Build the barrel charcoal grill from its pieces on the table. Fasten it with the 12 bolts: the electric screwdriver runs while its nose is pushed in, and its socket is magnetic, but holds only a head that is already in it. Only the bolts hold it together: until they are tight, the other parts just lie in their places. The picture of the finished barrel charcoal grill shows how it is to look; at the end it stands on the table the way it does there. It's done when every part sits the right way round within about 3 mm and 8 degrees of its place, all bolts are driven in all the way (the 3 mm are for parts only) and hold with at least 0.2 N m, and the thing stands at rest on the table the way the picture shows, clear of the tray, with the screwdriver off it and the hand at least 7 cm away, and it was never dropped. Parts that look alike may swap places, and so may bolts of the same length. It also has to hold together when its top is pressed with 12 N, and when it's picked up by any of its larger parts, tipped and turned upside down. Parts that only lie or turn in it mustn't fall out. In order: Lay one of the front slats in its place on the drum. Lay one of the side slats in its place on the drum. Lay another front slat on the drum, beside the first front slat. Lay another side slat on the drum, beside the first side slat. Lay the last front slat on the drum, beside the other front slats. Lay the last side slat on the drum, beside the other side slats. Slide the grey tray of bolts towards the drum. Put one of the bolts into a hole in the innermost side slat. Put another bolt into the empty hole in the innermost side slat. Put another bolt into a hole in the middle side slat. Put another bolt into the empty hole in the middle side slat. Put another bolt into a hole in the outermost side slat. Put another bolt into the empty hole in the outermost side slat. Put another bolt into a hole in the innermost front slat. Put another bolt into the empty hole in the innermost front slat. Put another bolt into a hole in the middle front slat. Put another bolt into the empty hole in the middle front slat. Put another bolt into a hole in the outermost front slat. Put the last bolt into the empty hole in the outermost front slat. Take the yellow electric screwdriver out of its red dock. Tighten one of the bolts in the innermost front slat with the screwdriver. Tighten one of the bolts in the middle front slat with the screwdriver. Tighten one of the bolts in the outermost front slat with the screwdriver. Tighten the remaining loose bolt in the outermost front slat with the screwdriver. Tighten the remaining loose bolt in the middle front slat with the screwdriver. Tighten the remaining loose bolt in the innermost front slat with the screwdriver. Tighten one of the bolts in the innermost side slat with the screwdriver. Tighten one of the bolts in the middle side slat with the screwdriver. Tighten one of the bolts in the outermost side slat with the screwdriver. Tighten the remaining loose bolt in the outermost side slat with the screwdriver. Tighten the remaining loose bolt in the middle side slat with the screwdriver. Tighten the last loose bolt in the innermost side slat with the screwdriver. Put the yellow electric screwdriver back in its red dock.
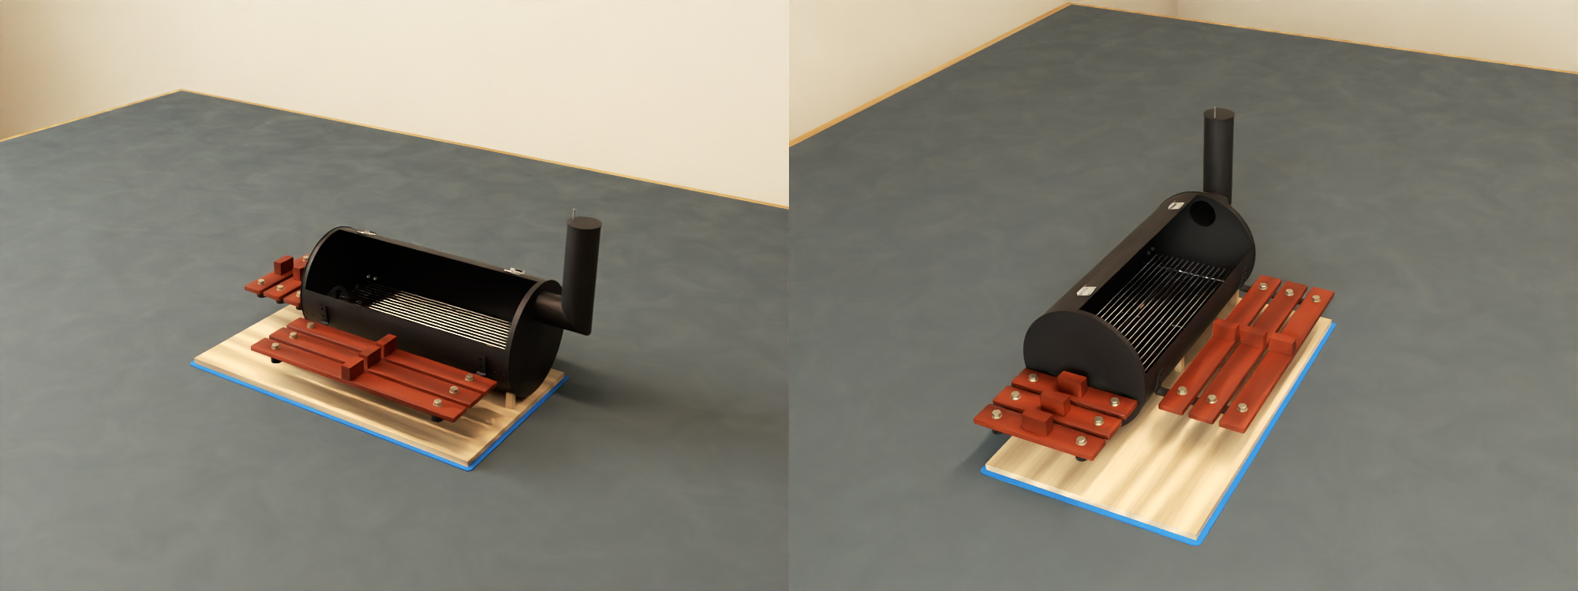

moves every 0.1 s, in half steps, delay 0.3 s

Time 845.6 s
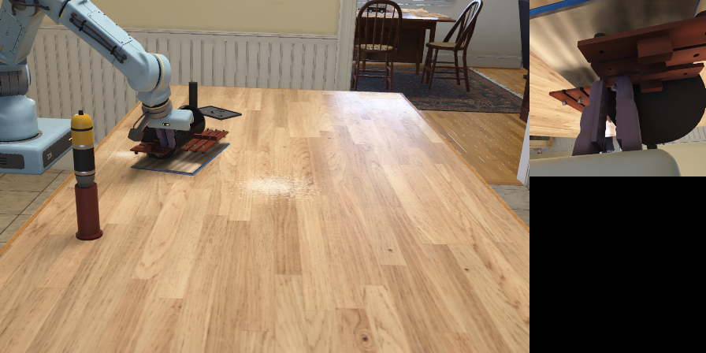C520 R442612606513593535404502528010e368523609

hold
hold
hold
hold
hold
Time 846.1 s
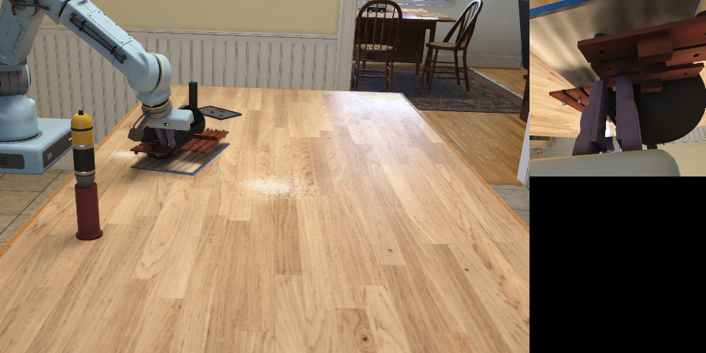C520 R442612606513593535404502528010e368523609

hold
hold
hold
hold
hold
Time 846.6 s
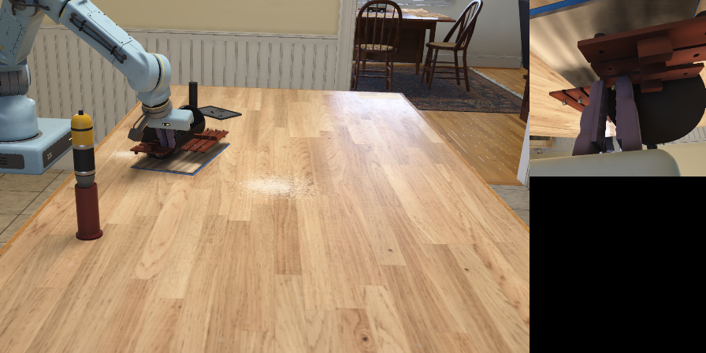C520 R442612606513593535404502528010e368523609

hold
hold
hold
hold
hold
